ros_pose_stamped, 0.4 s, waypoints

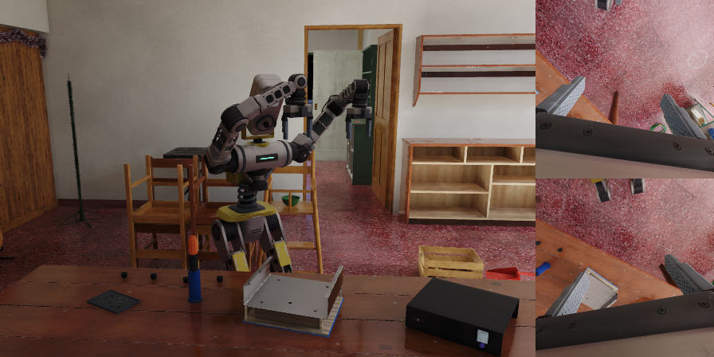R 340 -13 494, 1 0 -100, -3 100 0, 110. L 353 316 474, 0 0 -100, -3 100 0, 110. Base. Camera 1743 -1134 702, -80 56 -21, 57 82 -1
right_pose: {position: {x: 0.3405, y: -0.0127, z: 0.4943}, orientation: {x: -0.013, y: 1.000, z: 0.001, w: 0.003}}
right_gripper: {position: 0.1100}
left_pose: {position: {x: 0.3532, y: 0.3161, z: 0.4735}, orientation: {x: 0.013, y: -1.000, z: -0.002, w: 0.001}}
left_gripper: {position: 0.1100}
base: {forward: 0.0000, left: 0.0000, turn_left: 0.000}

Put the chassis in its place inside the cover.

right_pose: {position: {x: 0.3410, y: 0.0052, z: 0.4948}, orientation: {x: -0.039, y: 0.999, z: 0.001, w: 0.000}}
left_pose: {position: {x: 0.3372, y: 0.3337, z: 0.4729}, orientation: {x: 0.039, y: -0.999, z: -0.002, w: 0.000}}
base: {forward: 0.0531, left: 0.0036, turn_left: 0.127}
